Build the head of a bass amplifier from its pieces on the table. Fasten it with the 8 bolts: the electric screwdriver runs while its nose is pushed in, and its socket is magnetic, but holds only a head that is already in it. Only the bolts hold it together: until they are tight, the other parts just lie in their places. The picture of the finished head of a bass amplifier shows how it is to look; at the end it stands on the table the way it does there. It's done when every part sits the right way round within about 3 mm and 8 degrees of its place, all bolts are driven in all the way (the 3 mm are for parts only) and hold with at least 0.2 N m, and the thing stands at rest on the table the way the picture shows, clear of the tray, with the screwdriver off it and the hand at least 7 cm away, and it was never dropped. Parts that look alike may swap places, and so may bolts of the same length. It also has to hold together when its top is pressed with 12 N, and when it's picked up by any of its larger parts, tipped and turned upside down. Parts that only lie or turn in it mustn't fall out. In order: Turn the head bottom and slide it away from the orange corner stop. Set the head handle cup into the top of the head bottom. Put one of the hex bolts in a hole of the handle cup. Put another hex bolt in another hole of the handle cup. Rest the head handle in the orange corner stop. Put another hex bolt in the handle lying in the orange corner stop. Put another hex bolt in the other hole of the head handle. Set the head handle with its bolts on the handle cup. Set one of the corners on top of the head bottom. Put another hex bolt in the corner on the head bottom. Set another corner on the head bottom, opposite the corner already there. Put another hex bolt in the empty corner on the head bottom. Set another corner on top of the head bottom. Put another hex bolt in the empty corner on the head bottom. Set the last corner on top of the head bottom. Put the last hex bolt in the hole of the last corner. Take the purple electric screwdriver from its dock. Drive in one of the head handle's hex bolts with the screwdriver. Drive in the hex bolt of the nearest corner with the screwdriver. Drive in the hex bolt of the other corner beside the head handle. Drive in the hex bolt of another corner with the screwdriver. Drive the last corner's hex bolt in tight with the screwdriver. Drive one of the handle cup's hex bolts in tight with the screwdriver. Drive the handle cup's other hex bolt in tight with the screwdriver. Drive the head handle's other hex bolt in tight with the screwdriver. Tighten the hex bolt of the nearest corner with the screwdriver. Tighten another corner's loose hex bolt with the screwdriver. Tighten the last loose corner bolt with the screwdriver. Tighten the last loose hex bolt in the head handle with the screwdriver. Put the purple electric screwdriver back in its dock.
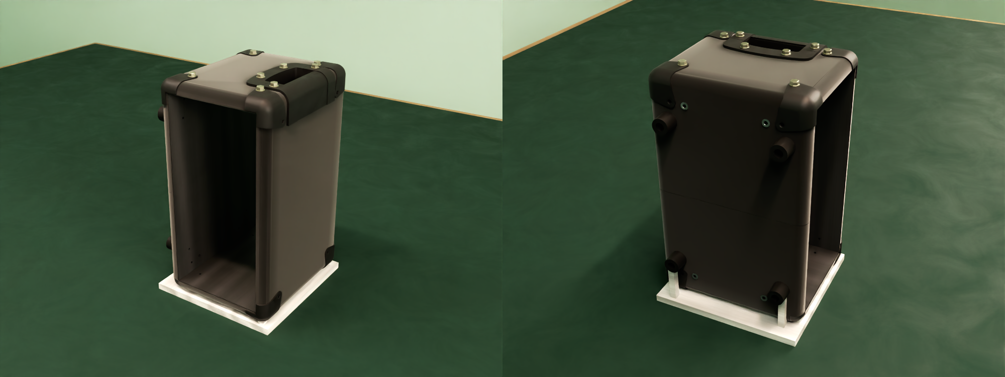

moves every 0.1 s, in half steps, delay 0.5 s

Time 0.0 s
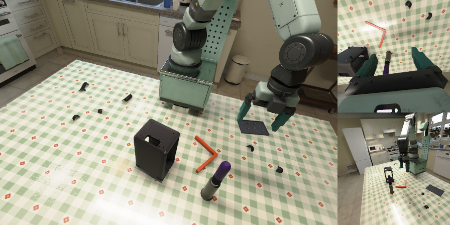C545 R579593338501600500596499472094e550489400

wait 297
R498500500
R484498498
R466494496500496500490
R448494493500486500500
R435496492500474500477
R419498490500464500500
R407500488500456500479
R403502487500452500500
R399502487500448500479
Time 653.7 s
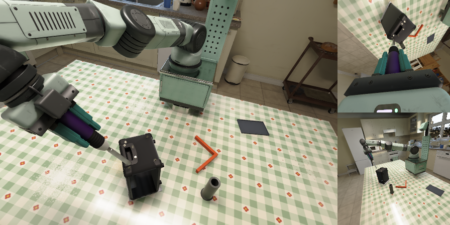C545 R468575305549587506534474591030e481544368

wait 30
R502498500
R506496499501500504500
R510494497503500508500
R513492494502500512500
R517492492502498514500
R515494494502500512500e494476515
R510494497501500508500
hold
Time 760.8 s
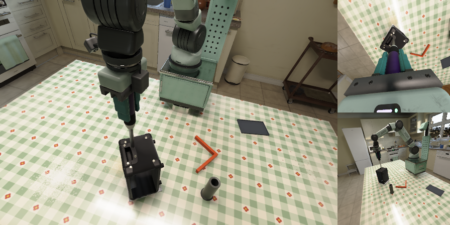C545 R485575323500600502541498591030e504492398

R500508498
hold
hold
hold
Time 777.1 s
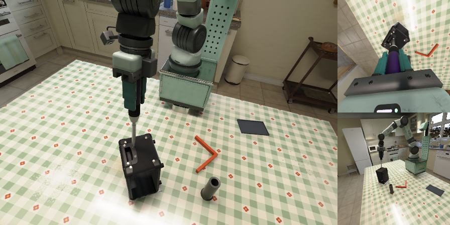C545 R487575330496598481541519589030e511484413

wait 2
R500500500
R500500498502500500500
R498498486510500499500
R493496473519500496500
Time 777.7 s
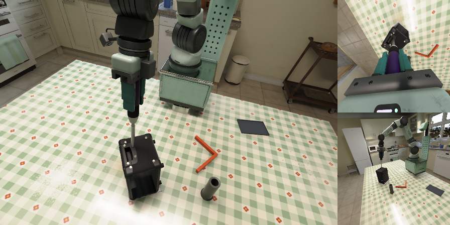C545 R486575330496598481541518589030e511484412

R492498467523500495500
R494500469523498495500
R495500479515500496500
R497498492
R500498498500500500500
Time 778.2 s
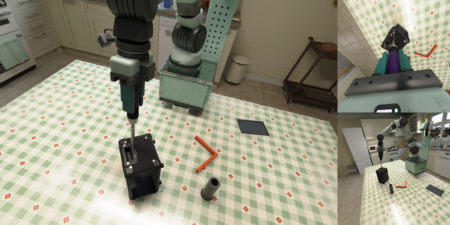C545 R486575328497599487541513590029e510485410

hold
hold
hold
hold
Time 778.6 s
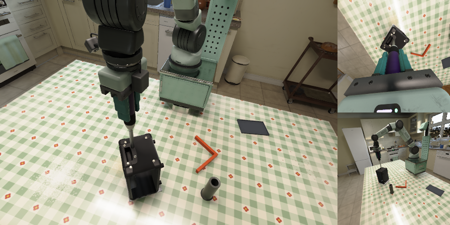C545 R485575323500600500541500591030e505492399

R500500500
R500504500
R500508500
R500510500
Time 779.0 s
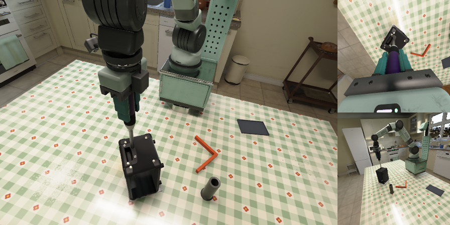C545 R485575323500600500541500591030e505492398

hold
hold
R498508498
R500508498
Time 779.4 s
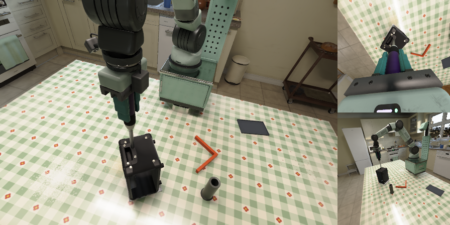C545 R485575323500600500541500591030e505492398

R500508500
hold
hold
R500508500
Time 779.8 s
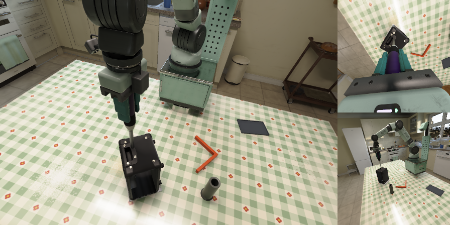C545 R485576323500600500541500591030e505492398

hold
hold
hold
hold
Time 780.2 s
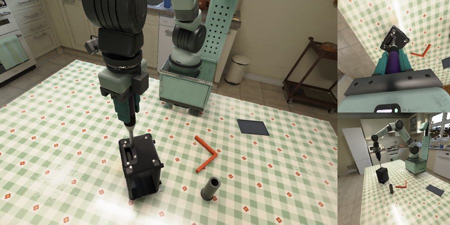C545 R485576323500600500541500591030e504492398

hold
hold
hold
hold
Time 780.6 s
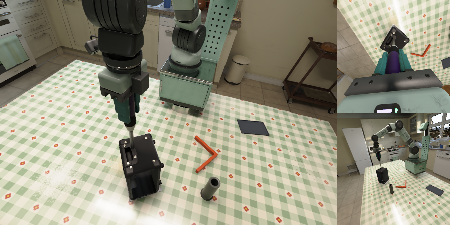C545 R485576323500600500541500591030e504492398

hold
hold
hold
hold
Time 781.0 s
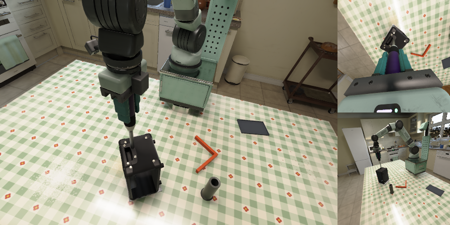C545 R485576323500600500541500591030e504492398

hold
hold
hold
hold
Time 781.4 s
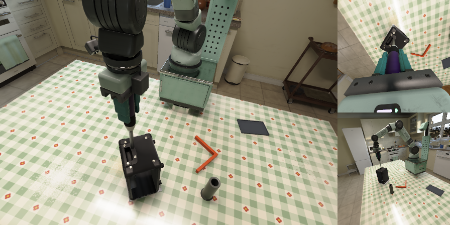C545 R485576323500600500541500591030e504492398

hold
hold
hold
R500510500
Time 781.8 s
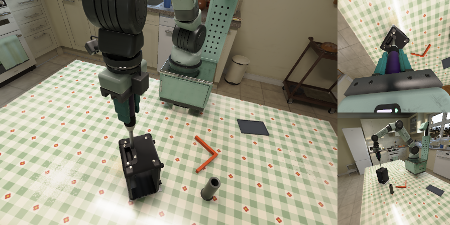C545 R485576323500600500541500591030e504492398

R500516500
R500520500
R500520500
R500522500
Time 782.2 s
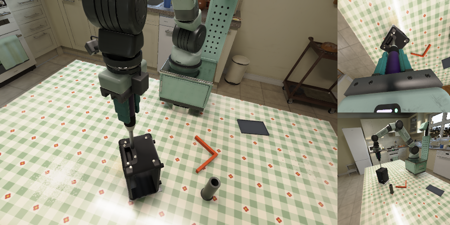C545 R485576323500600500541500591030e504492398

hold
R500524500
hold
R500526502
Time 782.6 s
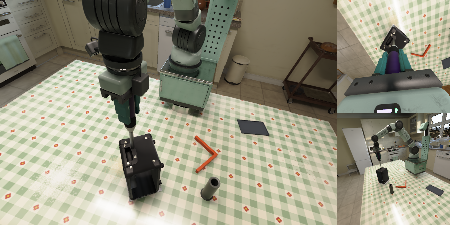C545 R485577323500600500541499591030e504492398

hold
hold
hold
R500524500
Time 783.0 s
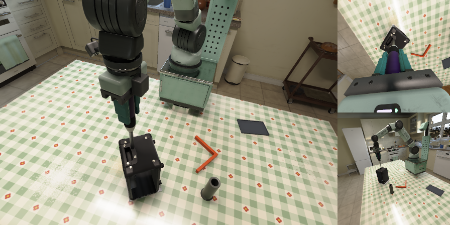C545 R485577323500600501541499591030e504493398

hold
hold
hold
hold
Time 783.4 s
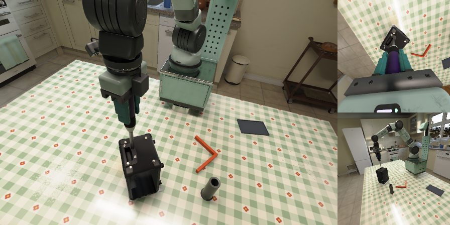C545 R485577323500600500541500591030e504493398

hold
hold
hold
hold
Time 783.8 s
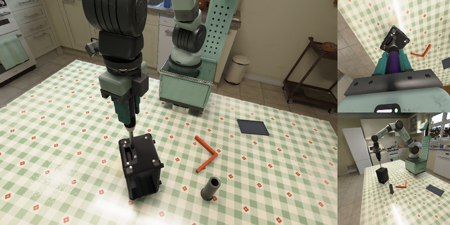C545 R485577323500600501541499591030e504493398

hold
hold
hold
hold
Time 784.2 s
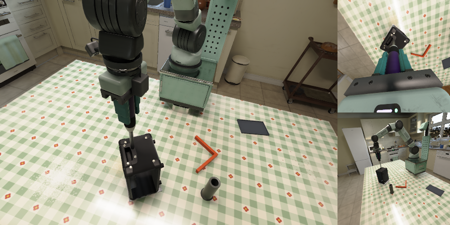C545 R485577323500600501541499591030e504493398

hold
hold
hold
hold
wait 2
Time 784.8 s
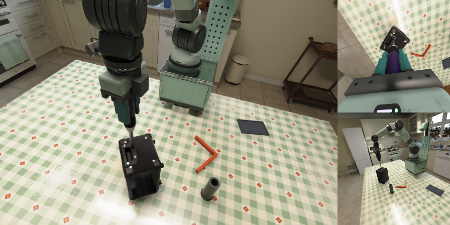C545 R485577323500600501541499591030e504493398

hold
hold
hold
hold
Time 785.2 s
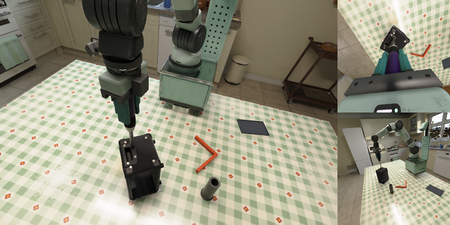C545 R485577323500600501541499591030e504493398

R499514504
R501502506
R501498504
R499500504
R496502512495500495500
R491504521485500490500
R488506531478500485500
R487508535474500485500
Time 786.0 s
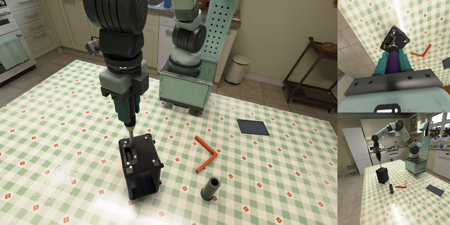C545 R485576323500600499541501591030e504492398

R485512536472500482500
R483514536474500481500
R481516536474500481500
R486514532478498485500
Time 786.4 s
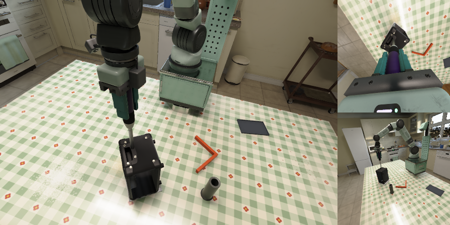C545 R483577326504600491541506591030e504490403

R490514527481498488500
R494510517489498493500
R499504508497498496500
R500498502
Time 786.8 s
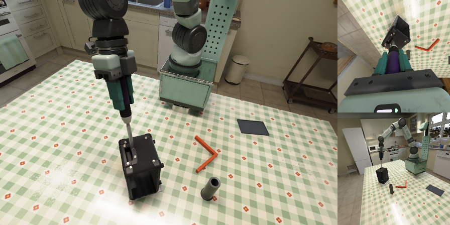C545 R479578334516594469543521588030e502485416

R502494500
R500488502
R498480500
R498476498
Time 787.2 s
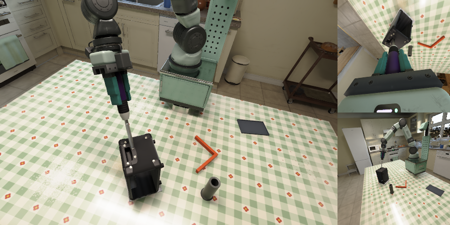C545 R477580339523587456545530584030e498485423

R505480493503502504500
R514488486507502509500
R526488473512502514500
R533488464516502518500
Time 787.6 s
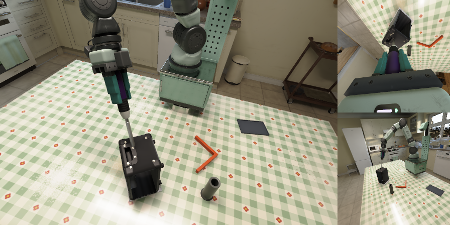C545 R477579339524588458544529585030e499485423

R540486459517502522500
R544488457517502524500
R541490461517502522500
R533494466516504518500
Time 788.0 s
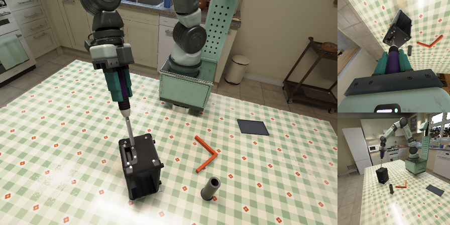C545 R479575337519590461544527585030e502484423

R524496473510502513500
R518496482507502509500
hold
R502498498500500502500
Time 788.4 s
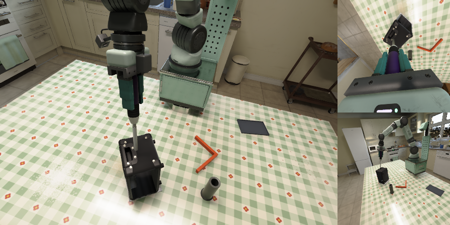C545 R488573328503596473541523588030e508483416

hold
hold
hold
hold
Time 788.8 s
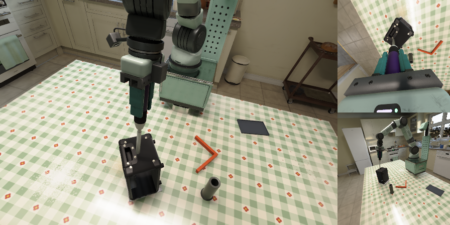C545 R492572323494598481541520589030e511485409

hold
hold
hold
hold
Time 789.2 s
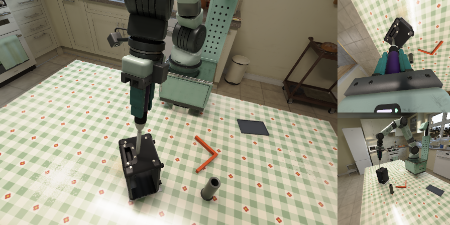C545 R492572323493598480541520589030e512485409

hold
hold
hold
hold
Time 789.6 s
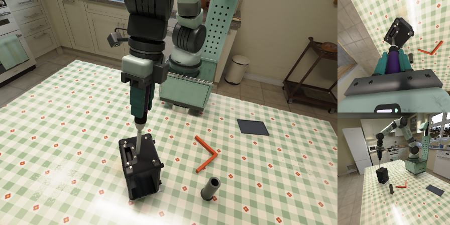C545 R492572323494598480541520589030e512485409

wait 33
R499498494504500499500
R496496485510500497500
R493496475517500494500
R490496464521500491500
R492496465521500493500
R493498473517500496500
R496500481508500497500
hold
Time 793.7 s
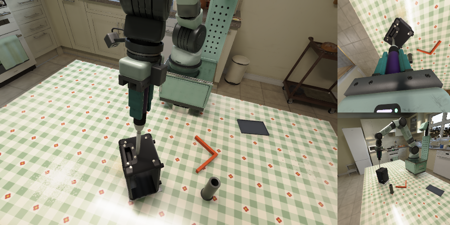C545 R492572321495599486541515590029e510486406

hold
hold
hold
hold
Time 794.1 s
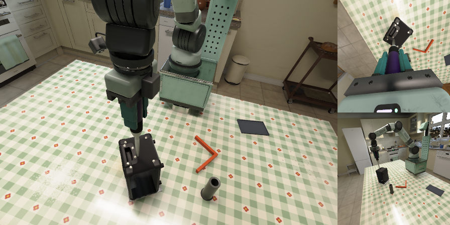C545 R490572314500600500541500591030e505495394

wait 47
R494506503
R487514506
R487516506
hold
hold
hold
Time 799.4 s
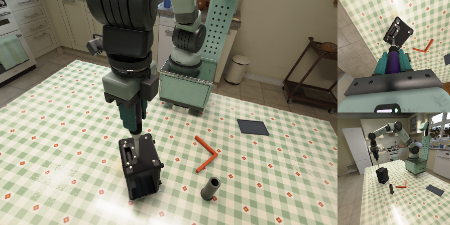C545 R490572314501600500541500591030e505496392

R500498500
hold
hold
R500504500
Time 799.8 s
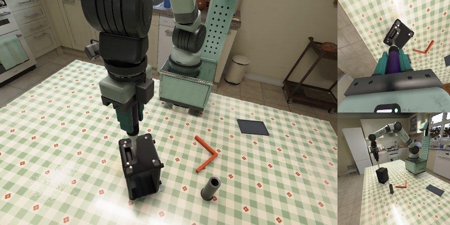C545 R488575315501600500541500591030e503496392

R500508500
R500510500
R500512500
hold
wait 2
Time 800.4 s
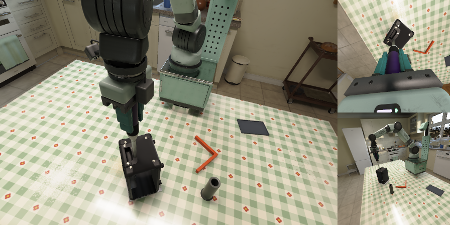C545 R488575315500600500541500591030e503496392

R498508500
R500510500
hold
hold
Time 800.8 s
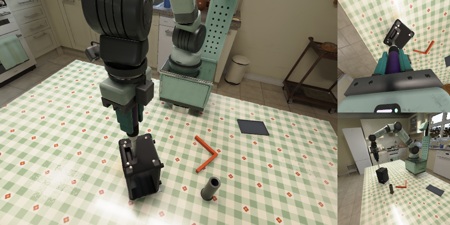C545 R488575315500600500541500591030e503496392

hold
hold
hold
R500506500
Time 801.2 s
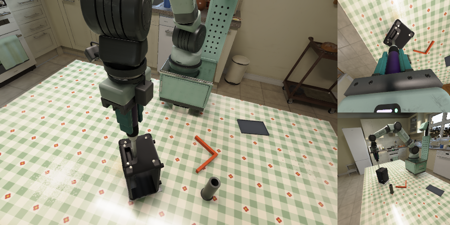C545 R488576315500600500541500591030e503496392

hold
hold
hold
hold
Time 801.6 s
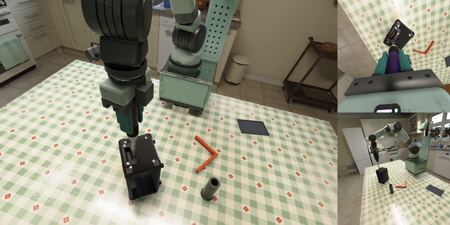C545 R488576315500600500541500591030e503496392

hold
hold
hold
hold
